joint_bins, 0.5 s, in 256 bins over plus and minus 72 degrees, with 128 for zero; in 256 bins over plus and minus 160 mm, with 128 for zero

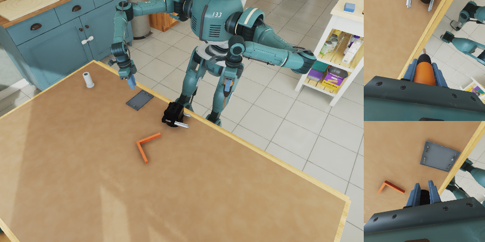R joints 90 37 -97 81 -78 75 101, 533 -164 173, -2 22 -98, -87 -49 -9, 22. L joints 88 71 -71 125 -80 105 -15, 350 290 292, 0 0 -100, -94 -34 0, 35. Torso joints 402. Base. Camera 1122 616 1019, -50 -39 -77, -61 79 0

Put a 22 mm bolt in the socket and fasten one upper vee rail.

126 122 117 121 114 128 182 31 128 128 128 128 128 129 128 60 126 128 128 128
